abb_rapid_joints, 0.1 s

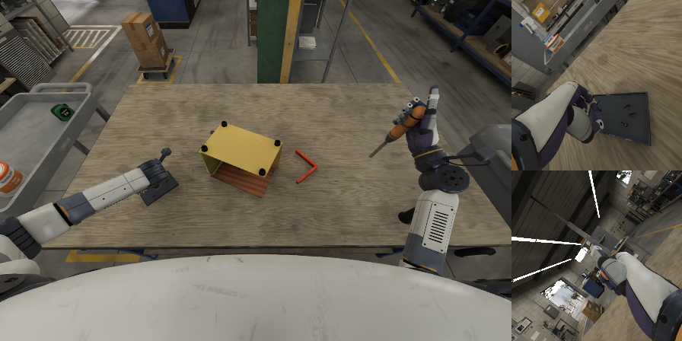R joints -4 19 30 110 103 -36 19, 532 -378 391, 59 78 20, 76 -63 18, 0, tips 66 95 79, 22 46 82, 5 42 78, -11 39 75, -29 49 77. L joints 29 55 -62 97 20 -90 122, 461 426 38, 2 5 -100, -24 -97 -5, 0, tips 18 -41 106, 19 -53 107, 6 -45 62, -10 -43 56, -22 -42 51. Torso joints 783. Base. Head 0 58. Camera 119 0 720, 53 0 -85, 0 -100 0
T_ROB_R: MoveAbsJ [-3.8,18.7,30.2,109.5,102.6,-35.6,19.2], vmax, fine, tool0;
T_ROB_R: g_MoveTo 0.0;
T_ROB_R: Set_thumb [66.3,94.8,79.2];
T_ROB_R: Set_index [21.7,46.3,81.6];
T_ROB_R: Set_middle [5.1,42.0,77.9];
T_ROB_R: Set_ring [-11.0,38.8,75.1];
T_ROB_R: Set_little [-29.4,48.7,77.1];
T_ROB_L: MoveAbsJ [29.0,55.5,-61.5,97.1,19.7,-89.7,122.0], vmax, fine, tool0;
T_ROB_L: g_MoveTo 0.0;
T_ROB_L: Set_thumb [18.4,-41.1,105.6];
T_ROB_L: Set_index [19.3,-53.5,107.2];
T_ROB_L: Set_middle [6.3,-45.0,62.4];
T_ROB_L: Set_ring [-9.9,-43.5,55.9];
T_ROB_L: Set_little [-21.9,-41.8,50.5];
Set_torso [782.7];
Set_base [0.0,0.0,0.0];
Set_head [-0.1,57.9];

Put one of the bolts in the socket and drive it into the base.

T_ROB_R: MoveAbsJ [-3.6,20.3,28.5,111.7,100.3,-33.6,24.3], vmax, fine, tool0;
T_ROB_R: Set_thumb [63.5,96.1,79.7];
T_ROB_R: Set_index [21.7,45.7,78.0];
T_ROB_R: Set_middle [5.1,43.1,72.9];
T_ROB_R: Set_ring [-11.2,40.0,71.1];
T_ROB_R: Set_little [-29.2,48.5,76.0];
T_ROB_L: MoveAbsJ [29.0,56.8,-60.6,98.7,21.8,-88.0,120.6], vmax, fine, tool0;
T_ROB_L: Set_thumb [19.2,-44.8,104.1];
T_ROB_L: Set_index [20.0,-49.7,104.8];
T_ROB_L: Set_middle [6.3,-44.8,63.1];
T_ROB_L: Set_ring [-10.0,-43.6,55.8];
T_ROB_L: Set_little [-21.7,-41.8,50.4];
